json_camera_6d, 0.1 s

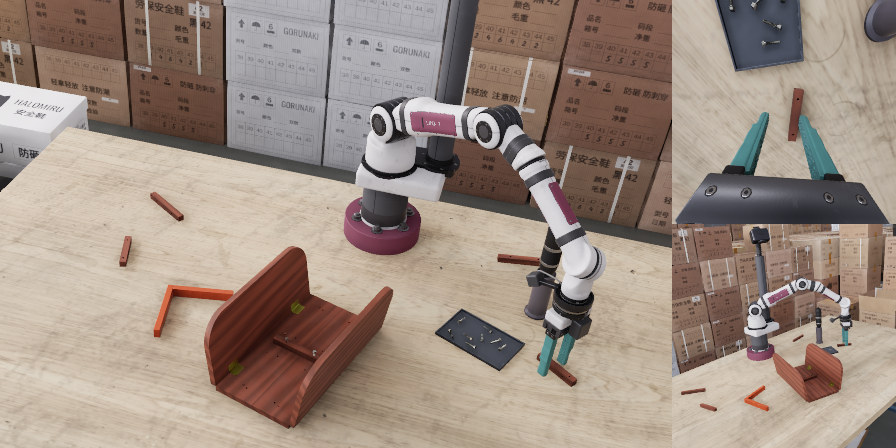R 405 259 1665, -7 80 59, 79 -31 52, 44. Camera 1195, 7 -80 -59
{"arm": {"position": [0.405, 0.259, 1.665], "rotation": [-0.603, -0.508, 0.616, 0.795, -0.312, 0.521], "gripper": 0.044}}

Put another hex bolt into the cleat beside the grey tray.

{"arm": {"position": [0.410, 0.249, 1.668], "rotation": [-0.603, -0.508, 0.615, 0.794, -0.311, 0.521], "gripper": 0.044}}
